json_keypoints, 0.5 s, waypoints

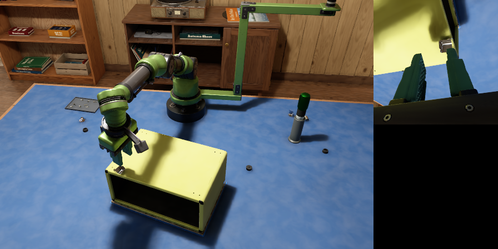R 525 -103 212, -23 -10 -97, 89 -41 -17, 30. Camera 1140 166 814, -78 -11 -61, -13 99 -1
{"arm": {"points": [552.4, -90.5, 328.6, 502.4, -92.6, 216.7, 547.4, -113.5, 208.3]}}

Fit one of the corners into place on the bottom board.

{"arm": {"points": [566.0, -26.1, 293.5, 513.5, -84.0, 199.0, 559.9, -103.5, 198.6]}}
